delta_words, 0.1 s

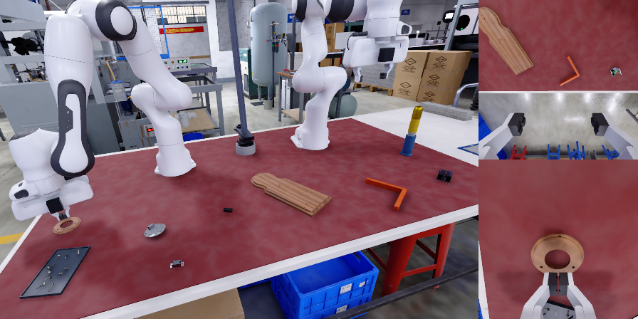R -601 475 623, 0 100 0, 83 0 56, 2. L 408 123 792, 0 100 0, 96 0 28, 80. Camera 519, -2 44 90, 100 6 0

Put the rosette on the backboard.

R down 1 tipaway 0 open 4 L right 0
